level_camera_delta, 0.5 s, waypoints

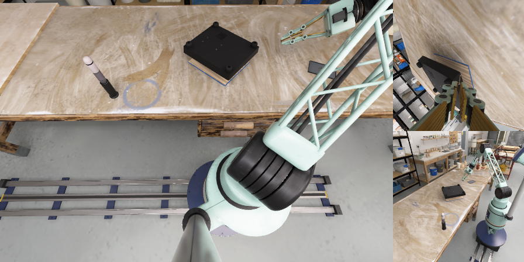R 448 502 738, -85 52 6, 31 59 -74, 6. Base. Head -26 65. Camera 653, 0 91 42, 100 0 0

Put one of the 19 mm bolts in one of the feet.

R405472512444532545500
